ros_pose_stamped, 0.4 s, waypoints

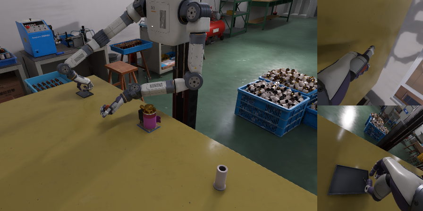R 469 -390 32, -3 1 -100, -94 33 3, 2, tips 17 35 107, 18 59 108, 6 44 74, -10 40 66, -21 39 59. L 585 4 133, 81 -52 26, -45 -27 85, 0, tips 65 -95 80, 22 -50 83, 5 -48 82, -12 -44 79, -30 -52 78. Base. Camera 1007 976 712, -57 -65 -50, -74 67 -2
right_pose: {position: {x: 0.4693, y: -0.3903, z: 0.0321}, orientation: {x: 0.580, y: -0.814, z: -0.011, w: 0.009}}
right_gripper: {position: 0.0021}
right_thumb: {thumb_x: 0.0174, thumb_y: 0.0346, thumb_z: 0.1066}
right_index: {index_x: 0.0182, index_y: 0.0593, index_z: 0.1076}
right_middle: {middle_x: 0.0061, middle_y: 0.0439, middle_z: 0.0741}
right_ring: {ring_x: -0.0100, ring_y: 0.0401, ring_z: 0.0661}
right_little: {little_x: -0.0214, little_y: 0.0393, little_z: 0.0595}
left_pose: {position: {x: 0.5846, y: 0.0044, z: 0.1333}, orientation: {x: 0.588, y: 0.155, z: 0.537, w: 0.584}}
left_gripper: {position: 0.0000}
left_thumb: {thumb_x: 0.0655, thumb_y: -0.0951, thumb_z: 0.0798}
left_index: {index_x: 0.0219, index_y: -0.0504, index_z: 0.0832}
left_middle: {middle_x: 0.0050, middle_y: -0.0479, middle_z: 0.0822}
left_ring: {ring_x: -0.0117, ring_y: -0.0445, ring_z: 0.0789}
left_little: {little_x: -0.0299, little_y: -0.0523, little_z: 0.0782}
base: {forward: 0.0000, left: 0.0000, turn_left: 0.000}

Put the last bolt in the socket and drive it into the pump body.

right_pose: {position: {x: 0.4697, y: -0.3890, z: 0.0044}, orientation: {x: 0.525, y: -0.851, z: -0.012, w: 0.004}}
right_thumb: {thumb_x: 0.0174, thumb_y: 0.0342, thumb_z: 0.1063}
right_index: {index_x: 0.0182, index_y: 0.0593, index_z: 0.1080}
right_middle: {middle_x: 0.0057, middle_y: 0.0440, middle_z: 0.0740}
right_ring: {ring_x: -0.0100, ring_y: 0.0402, ring_z: 0.0658}
right_little: {little_x: -0.0212, little_y: 0.0394, little_z: 0.0592}
left_pose: {position: {x: 0.5847, y: 0.0043, z: 0.1334}, orientation: {x: 0.589, y: 0.157, z: 0.535, w: 0.584}}
left_thumb: {thumb_x: 0.0651, thumb_y: -0.0949, thumb_z: 0.0801}
left_index: {index_x: 0.0220, index_y: -0.0500, index_z: 0.0800}
left_middle: {middle_x: 0.0050, middle_y: -0.0477, middle_z: 0.0786}
left_ring: {ring_x: -0.0117, ring_y: -0.0445, ring_z: 0.0757}
left_little: {little_x: -0.0298, little_y: -0.0523, little_z: 0.0777}
base: {forward: 0.0000, left: 0.0002, turn_left: 0.000}
